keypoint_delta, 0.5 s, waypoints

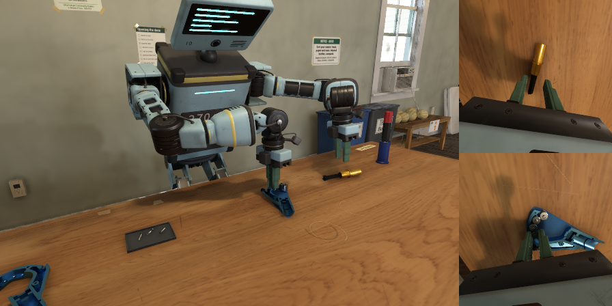R 125 348 773, 0 100 0, 57 0 -82, 13. L 384 299 872, 9 100 2, 20 0 -98, 33. Base. Camera 1143, -1 29 96, 100 5 0

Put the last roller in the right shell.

R500504500507500489493500511 L500500500
